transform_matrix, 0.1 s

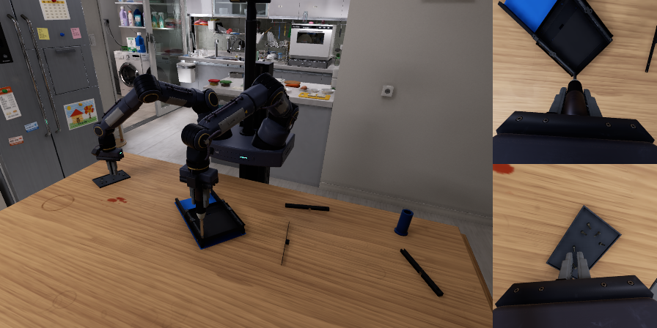R 402 -526 38, 0 0 -100, 28 -96 0, 8. L 638 94 188, 0 0 -100, 1 100 0, 32. Base. Camera 1301 503 723, -83 -32 -46, -37 93 3
right matrix: 0.960 0.280 0.000 0.402 0.280 -0.960 0.004 -0.526 0.001 -0.004 -1.000 0.038; gripper: 0.008
left matrix: -1.000 0.006 0.001 0.638 0.006 1.000 -0.001 0.094 -0.001 -0.001 -1.000 0.188; gripper: 0.032
base: 0.000 0.000 0.000

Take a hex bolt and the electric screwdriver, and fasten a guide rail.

right gripper: 0.009
left matrix: -1.000 0.006 -0.002 0.637 0.006 1.000 0.000 0.095 0.002 0.000 -1.000 0.185; gripper: 0.000
